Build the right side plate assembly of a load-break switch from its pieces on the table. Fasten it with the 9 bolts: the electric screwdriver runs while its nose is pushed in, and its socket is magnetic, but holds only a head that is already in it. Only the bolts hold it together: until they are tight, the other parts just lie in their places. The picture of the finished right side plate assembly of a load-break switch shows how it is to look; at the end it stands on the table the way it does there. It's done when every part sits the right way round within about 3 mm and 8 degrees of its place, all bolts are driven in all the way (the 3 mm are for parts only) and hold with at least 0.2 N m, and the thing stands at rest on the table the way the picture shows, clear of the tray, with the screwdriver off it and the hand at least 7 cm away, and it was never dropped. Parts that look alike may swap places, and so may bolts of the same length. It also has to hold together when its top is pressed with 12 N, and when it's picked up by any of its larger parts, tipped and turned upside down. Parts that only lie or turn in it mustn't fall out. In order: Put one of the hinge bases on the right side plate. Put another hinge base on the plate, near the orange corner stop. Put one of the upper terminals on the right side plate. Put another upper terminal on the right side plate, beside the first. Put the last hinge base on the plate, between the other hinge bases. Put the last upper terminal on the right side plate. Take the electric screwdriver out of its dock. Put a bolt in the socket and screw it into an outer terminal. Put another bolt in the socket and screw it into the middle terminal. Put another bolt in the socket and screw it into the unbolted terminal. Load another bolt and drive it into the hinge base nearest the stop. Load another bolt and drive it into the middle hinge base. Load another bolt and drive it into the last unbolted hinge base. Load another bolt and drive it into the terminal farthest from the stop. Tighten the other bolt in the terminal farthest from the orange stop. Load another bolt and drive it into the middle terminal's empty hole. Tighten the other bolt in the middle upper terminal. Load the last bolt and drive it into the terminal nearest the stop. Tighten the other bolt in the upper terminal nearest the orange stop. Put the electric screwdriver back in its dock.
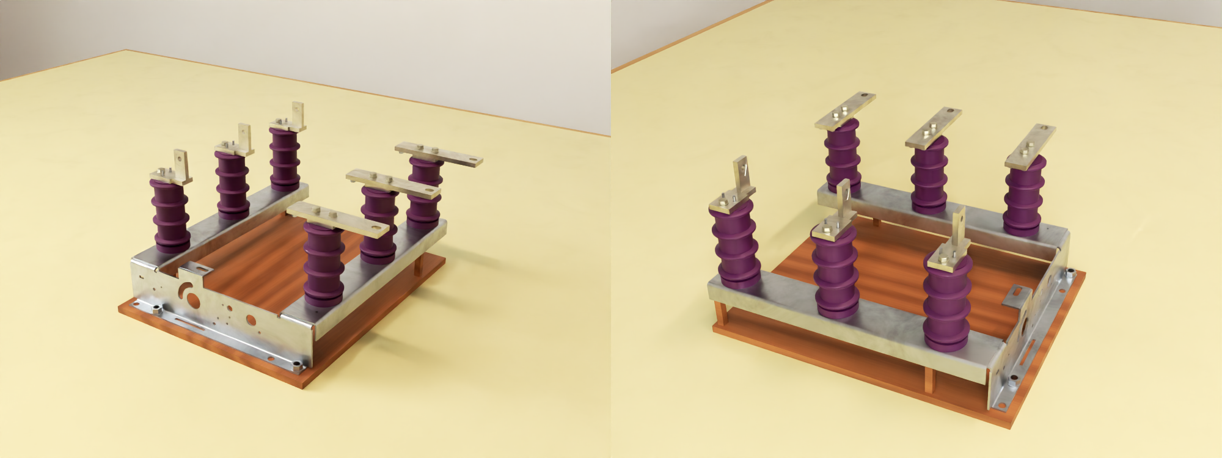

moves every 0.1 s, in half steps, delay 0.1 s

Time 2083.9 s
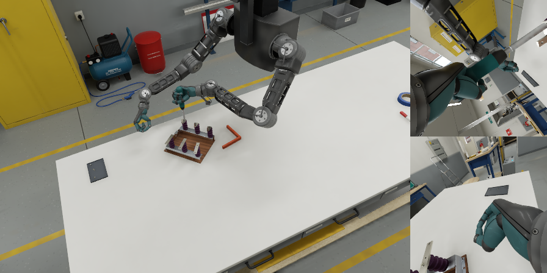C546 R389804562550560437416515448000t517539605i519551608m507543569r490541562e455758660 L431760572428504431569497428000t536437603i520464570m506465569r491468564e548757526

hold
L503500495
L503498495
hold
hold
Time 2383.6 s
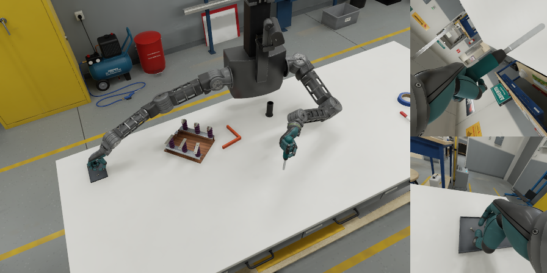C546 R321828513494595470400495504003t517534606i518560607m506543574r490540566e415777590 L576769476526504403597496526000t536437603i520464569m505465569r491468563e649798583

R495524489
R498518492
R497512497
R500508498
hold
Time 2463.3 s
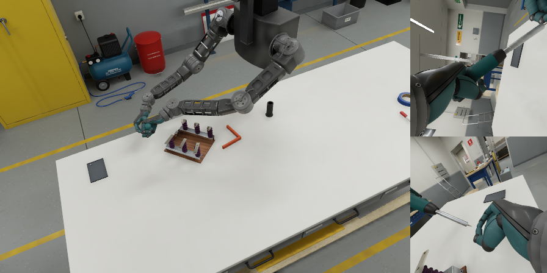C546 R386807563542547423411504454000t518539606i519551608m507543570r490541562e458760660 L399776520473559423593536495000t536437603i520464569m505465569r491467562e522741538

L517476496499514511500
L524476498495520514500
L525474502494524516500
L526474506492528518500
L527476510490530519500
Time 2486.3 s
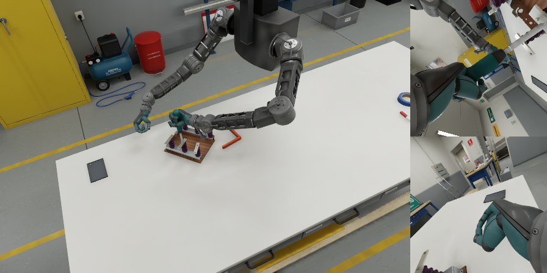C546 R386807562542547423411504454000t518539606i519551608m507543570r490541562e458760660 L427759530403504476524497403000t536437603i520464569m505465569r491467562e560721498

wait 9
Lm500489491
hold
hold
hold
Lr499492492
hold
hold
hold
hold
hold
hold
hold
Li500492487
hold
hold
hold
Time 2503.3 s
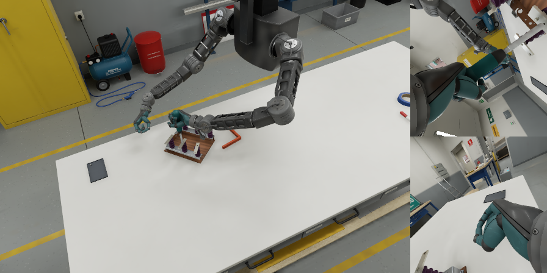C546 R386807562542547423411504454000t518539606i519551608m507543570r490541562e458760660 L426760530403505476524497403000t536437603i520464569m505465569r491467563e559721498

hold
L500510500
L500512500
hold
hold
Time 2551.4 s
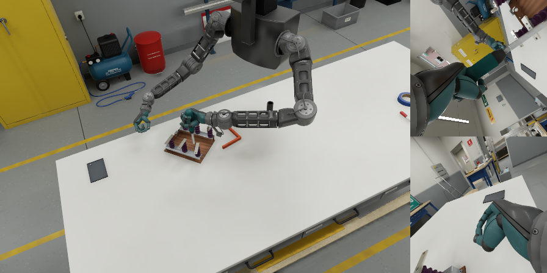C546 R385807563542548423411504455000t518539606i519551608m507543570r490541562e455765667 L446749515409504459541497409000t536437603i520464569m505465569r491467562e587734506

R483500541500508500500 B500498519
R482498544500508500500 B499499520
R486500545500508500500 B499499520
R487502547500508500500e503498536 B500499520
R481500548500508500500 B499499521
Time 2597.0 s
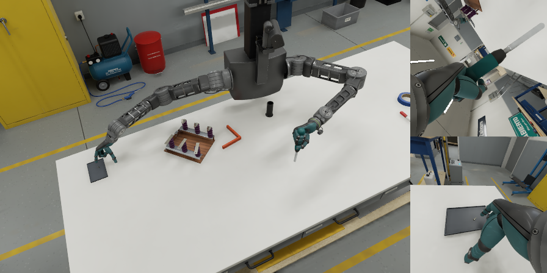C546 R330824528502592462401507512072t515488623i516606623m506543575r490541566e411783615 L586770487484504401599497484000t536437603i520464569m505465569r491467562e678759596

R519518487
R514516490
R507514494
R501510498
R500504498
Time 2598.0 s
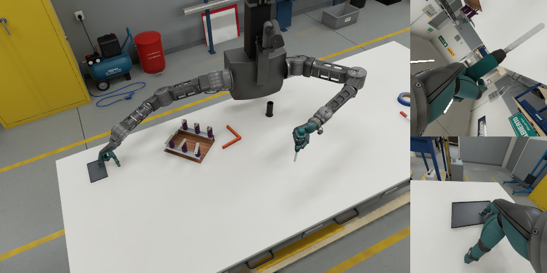C546 R334829525502592462401507512072t515488623i516606623m506543575r490541566e411784614 L586770487484504401599497484000t536437603i520464569m505465569r491467562e678759596

R499500496
R499500496
R499500494
R499500494
R499498494
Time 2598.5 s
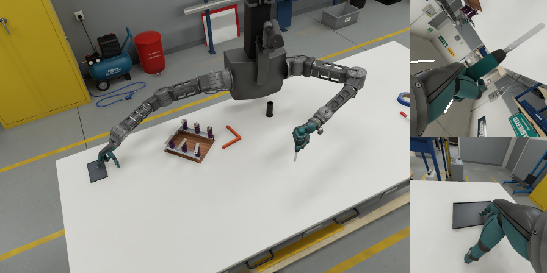C546 R333829523502592462401507512072t515488623i516606623m506543575r490541566e411783613 L586770487484504401599497484000t536437603i520464569m505465569r491467562e678759596

R499500494
R499500494
R499500496
R499500496
Li500492487
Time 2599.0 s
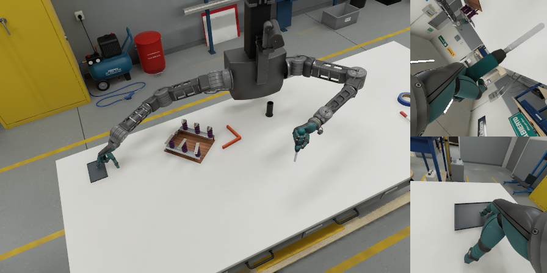C546 R333829522502592462401507512072t515488623i516606623m506543575r490541566e411782611 L586770487484504401599497484000t536437603i520464569m505465569r491467562e678759596

R500498498
R500488498
R498478499500498502500t500506502i499494502
R490476502501496504500t500516500i499481497
R479480505503494503500t500517497 Li501492488
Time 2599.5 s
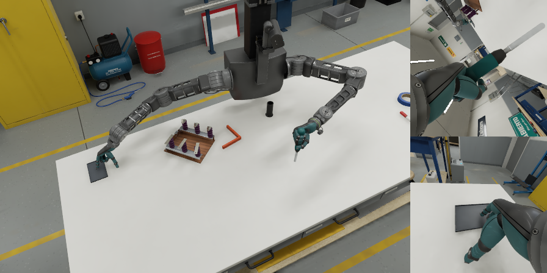C546 R332826522501593462401506512070t515489623i516605624m506543575r490541566e411782611 L586770487484504401599497484000t535437603i519464569m505465568r491467562e678759596

R467488508505488505500t500513494i500486490
R457498511506484509500t500510489i501488486 Lr500491491
R450504514507482511500t501511486i502489488
R450504514506482509500t501512489i502490493
R460504512506486507500t501512493i501491498e502474473
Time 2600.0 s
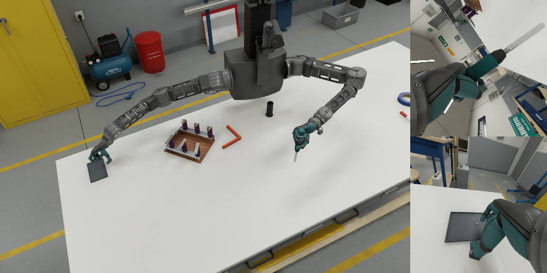C546 R323824525500594467400500500032t516513613i516576609m506543575r490541566e411779607 L586770487484504401599497484000t535437603i519464569m505465569r491467562e678759596

R469500508506490507500t500509498i501488500
R481500505503494505500t501510499i501489500
Ri501495500 Li502492488
Rt501505500i501496500
Rt500504500i500499500
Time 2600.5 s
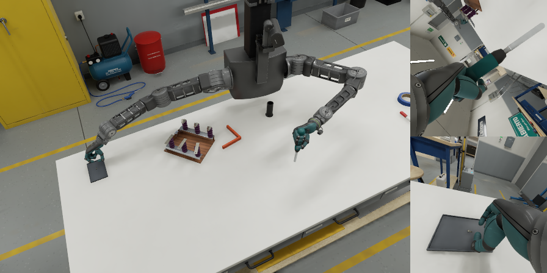C546 R316825527498596470400496491009t517528606i518562608m506543575r490541566e411774602 L586770487484504401599497484000t536437603i520464569m505465569r491467562e678759596

Rt500498499i501495498m500501499
Rt500505497i501490495m500500497r500500497
Rt501509495i502487493m500500497
Ri502492496m500500497r500500497
Rt500496503i499508505m500500502r500500503
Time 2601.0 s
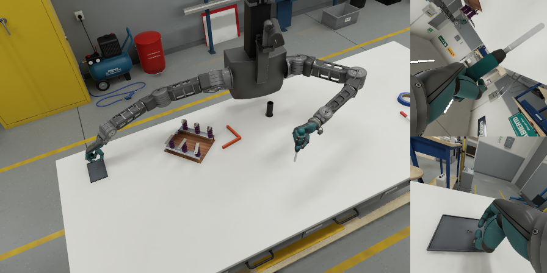C546 R316825527498596470400496491000t518535604i520552604m506543572r490541563e411774602 L586770487484504401599497484000t536437603i520464569m505465569r491467562e678759596

Rt499486504i498516505m500500502 Li501492488
Ri497520504m500500503 Lr499492491
Rt499491502
Rt499496500
Ri499502500
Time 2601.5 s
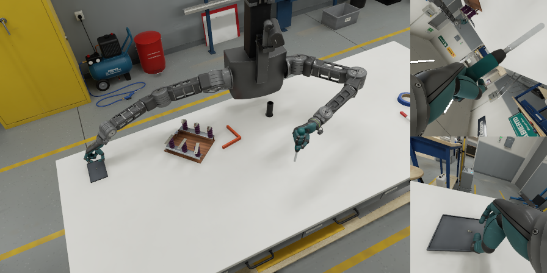C546 R316825527498596470400496491017t517524607i517570608m506543574r490541566e411774602 L586770487484504401599497484000t536437603i520464569m505465568r491467562e678759596

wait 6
Lr499491492
hold
hold
hold
Rt501505500i501495500
Rt501508500
Rt501506499i501494498m500500498r500500498
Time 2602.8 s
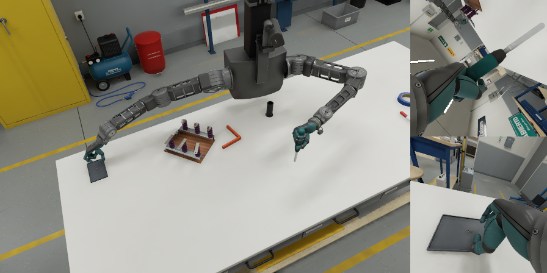C546 R316825527498596470400496491017t517525606i517569608m506543574r490541566e411774602 L586770487484504401599497484000t536437603i520464569m505465569r491467563e678759596

Rt501511496i502490495m500500497r500500497
Rt501514494i502486493m500500497r500500497
Rt501513495i502488495m500500497r500500497
Rt501509497i501492498m500500497r500500497
Rt501506498i501495500m500500497r500500497
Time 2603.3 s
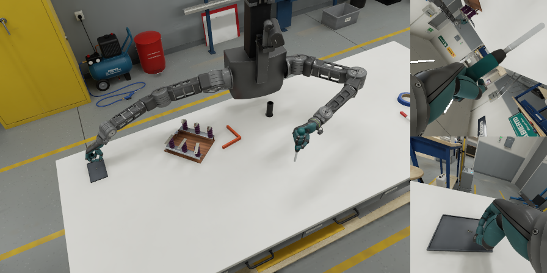C546 R316825527498596470400496491000t518541601i520554602m506543570r490541562e411774602 L586770487484504401599497484000t536437603i520464569m505465569r491467563e678759596

Rt501504499i501496500m500500497r500500497
Rt499492504i498506505m500500505r500500505 Li500492488r499492491
Ri499506505
Ri498506503m500501506
Ri499502501m500500502r500500502
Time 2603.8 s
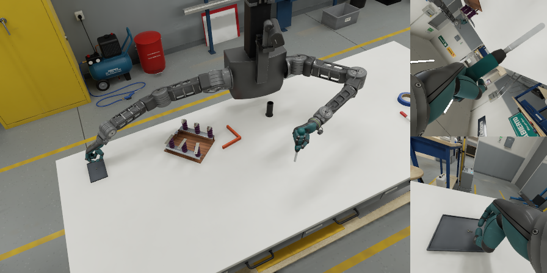C546 R316825527498596470400496491000t518536606i519559608m506543573r490540565e411774602 L586770487484504401599497484000t535437603i519464569m505465569r490467562e678759596

Rm500500501
Li501492488
hold
hold
hold
hold
Lr500492491
Li502492488
hold
hold
hold
hold
hold
hold
hold
hold
Li501492488
hold
hold
hold
hold
hold
hold
hold
hold
hold
hold
Lr499491492
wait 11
Li500492488
hold
Lr499492491
hold
hold
Li501492488
hold
hold
hold
hold
hold
Li502492488
hold
hold
hold
hold
hold
hold
hold
hold
hold
Li501492488r500491491
hold
hold
hold
hold
hold
Lm500488492
hold
hold
hold
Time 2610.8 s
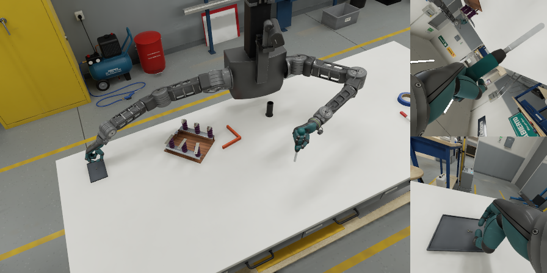C546 R316825527498596470400496491003t517534606i518560608m506543574r490540566e411774602 L586770487484504401599497484000t536437603i520464569m506465569r491467562e678759596

Lm500489491
hold
hold
hold
Lr499492491
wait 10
Li500492487
hold
hold
hold
hold
Li501492487
hold
Lm499489491
hold
hold
hold
hold
Lm500489491
hold
Li502492488
hold
hold
hold
Lm500489491r499491492
hold
hold
R499502496
R501508494
R499516488 Li501492488
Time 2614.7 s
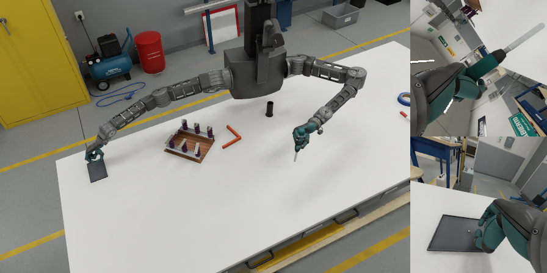C546 R316825527498596470400495491003t517534606i518560608m506543574r490540566e411774602 L586770487484504401599497484000t536437603i520464569m505465569r491467563e678759596

R499528486499502502500
R498524484
R500518490500500502500
R497508495e502482483
R496510499
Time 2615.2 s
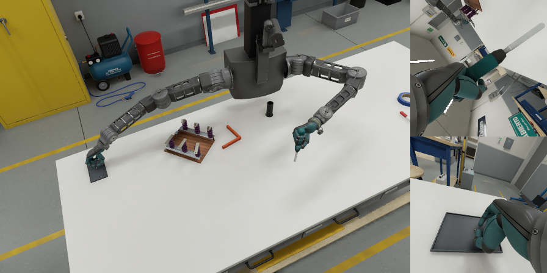C546 R315831523497595470401494492003t517534606i518560608m506543574r490540566e412772597 L586770487484504401599497484000t536437603i520464569m505465569r491467563e678759596

R496510499
R499510494500502500500
R501510496e504508491
R501504498
hold
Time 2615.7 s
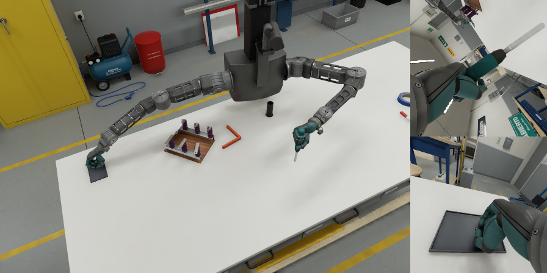C546 R315833523496595470401493493003t517534606i518560608m506543574r490540566e412772594 L586769487484504401599497484000t536437603i520464569m505465569r491467563e678760596

Lr500492491
R500502500
hold
hold
hold
hold
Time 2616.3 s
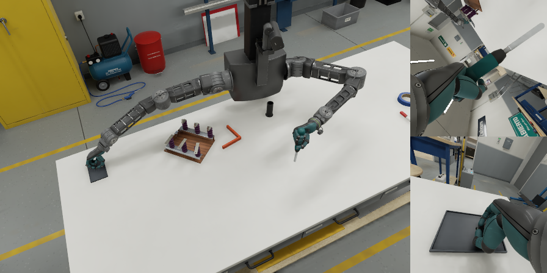C546 R315833523496595470401493493003t517534606i518560608m506543574r490540566e412772594 L586770487484504401599497484000t536437603i520464569m505465568r491467562e678759596

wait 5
R500502500
Lr499492491
hold
hold
R500502498
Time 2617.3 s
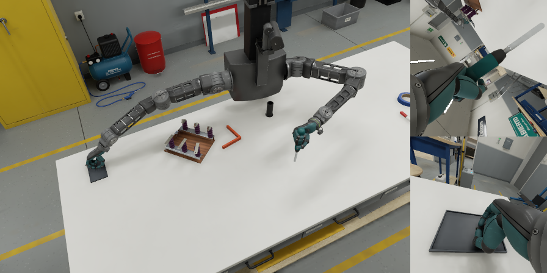C546 R315834523496595470401493492003t517534606i518560608m506543574r490540566e412772594 L586770487484504401599497484000t536437603i520464569m505465568r491468562e678759596

Rt500503501i501496500
Rt500505501i501495500
Ri501495500
Rt500502500i500495500 Lr499491492
Rt500501500i500495500
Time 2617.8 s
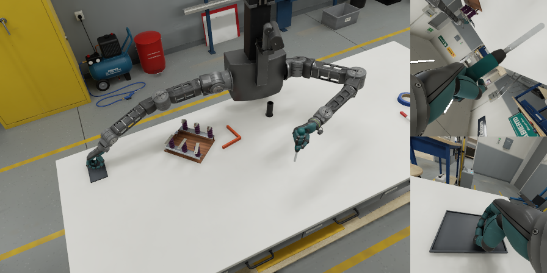C546 R315834522496595470401493492000t518538606i519556608m506543574r490540566e413773594 L586770487484504401599497484000t536437603i520464569m505465568r491468562e678759596

hold
Rt499503500
Rt500500499i501498498
Rt500502498i501496497m500500498r500500497
R500500500m500500497
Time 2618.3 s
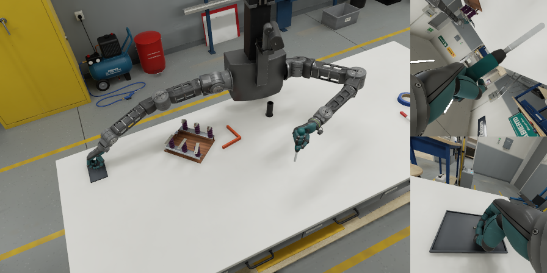C546 R315834522496595470401493492000t518539606i519553609m506543574r490540566e413773594 L586770487484504401599497484000t536437603i520464569m505465569r491467563e678759596

R500500500m500500497r500500497
Rt500503499m500500497r500500497
Rm500500497r500500497
Rm500500497
Rm500500497r500501498
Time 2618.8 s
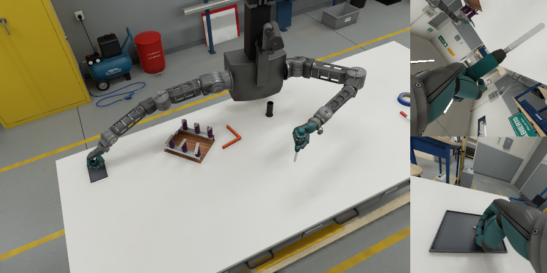C546 R315834522496595470401493492000t518539606i519552608m507543570r490540561e413773594 L586770487484504401599497484000t536437603i520464569m505465569r491467563e678759596

Rm500501498 Li500492488
Ri500497499
Re503546512
Li501492488
R499502506 Lr500492491
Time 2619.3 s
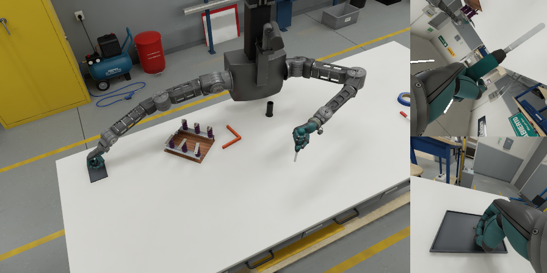C546 R315834522496595470401493492000t517539606i519551608m507544567r490541559e413776594 L586770487484504401599497484000t535437603i519464569m505465569r491467563e678760596

hold
hold
hold
R502500500
R500498500
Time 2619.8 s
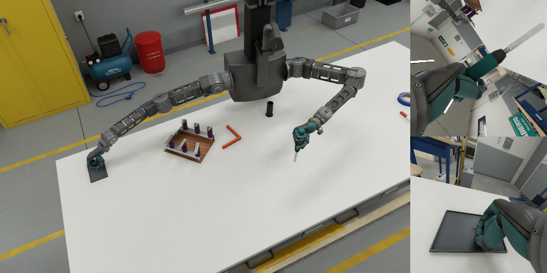C546 R315834522496595470400494492000t518539606i519552608m507544567r490541559e413779595 L586770487484504401599497484000t535437603i519464569m505465568r491467562e678760596

R500494500
R500488500t501503498
R500482498
R500478498 Li502492488
R500476498
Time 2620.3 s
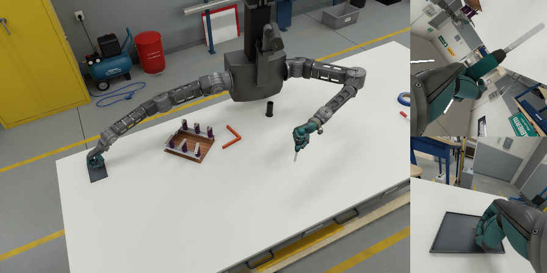C546 R315832523496595470400494493000t518539606i519551608m507544567r490541559e412778596 L586770487484504401599497484000t535437603i519464569m505465568r491467562e678760596

R500480500
R500484500
R500492500 Li501492488r499492491
hold
hold
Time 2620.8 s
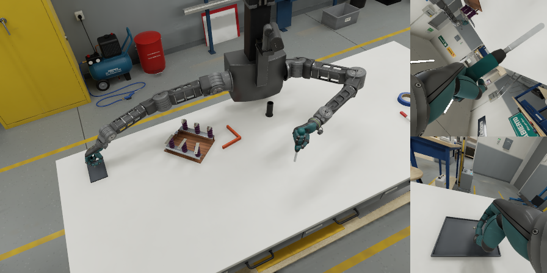C546 R315827523496595470400494493000t518539606i519551608m507544567r490541559e412777597 L586770487484504401599497484000t536437603i520464569m505465568r491467562e678760596

hold
hold
hold
hold
hold
hold
hold
hold
hold
Lr499491492
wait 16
Lr500492491
hold
Lm500488492
hold
hold
hold
Lm500489491
hold
Lr499492491
hold
hold
Rt501504498
hold
Li500492488
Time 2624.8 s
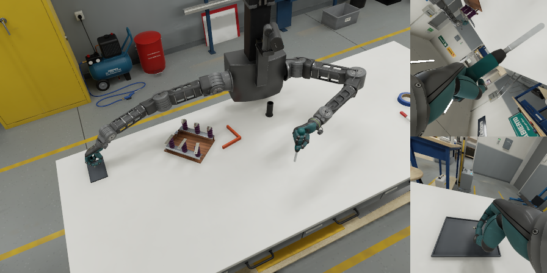C546 R315827523496595470400494493000t518539606i519552609m507544567r490541559e412777596 L586770487484504401599497484000t536437603i520464569m506465569r491467562e678760596

hold
hold
Li501492488
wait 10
R500502500
R502508500
R502514500
R502520500498498500500 Li502492488m499489491r499491492
